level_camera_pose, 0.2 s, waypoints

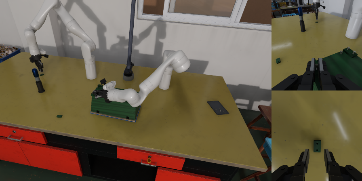R -815 747 1333, 0 100 0, 76 0 -65, 30. L -221 644 878, -76 32 57, 61 2 79, 6. Camera 809, 3 58 82, 100 -5 0
R296687583500600500576500435030 L445661469424532557561502579006

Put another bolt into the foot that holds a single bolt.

L445662469423525558561503579000
